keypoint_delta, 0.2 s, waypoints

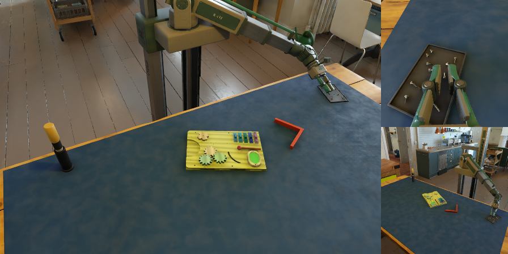R 706 843 1207, 43 47 -77, -87 0 -48, 12. Base. Camera 872, 0 67 74, 100 0 0

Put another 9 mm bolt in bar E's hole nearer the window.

R501504499495500498503500502
